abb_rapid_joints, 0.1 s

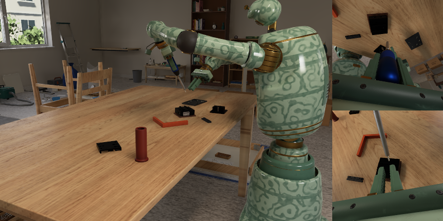R joints 94 37 -89 119 -131 47 13, 509 21 139, 32 71 -63, 91 -42 -1, 12. L joints 118 34 -92 74 -86 109 39, 566 130 263, -21 -47 -86, 54 -79 30, 34. Torso joints 210. Base. Camera -92 1522 427, 44 -87 -25, -89 -45 0
T_ROB_R: MoveAbsJ [94.2,37.1,-89.5,118.6,-131.5,47.2,13.3], vmax, fine, tool0;
T_ROB_R: g_MoveTo 12.0;
T_ROB_L: MoveAbsJ [118.2,33.9,-91.9,74.0,-85.9,108.7,38.6], vmax, fine, tool0;
T_ROB_L: g_MoveTo 34.4;
Set_torso [210.0];
Set_base [0.0,0.0,0.0];

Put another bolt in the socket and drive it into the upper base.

T_ROB_R: MoveAbsJ [89.9,39.4,-89.4,121.4,-137.3,45.2,16.0], vmax, fine, tool0;
T_ROB_L: MoveAbsJ [119.5,33.5,-92.9,76.8,-88.0,107.9,41.4], vmax, fine, tool0;
T_ROB_L: g_MoveTo 0.1;
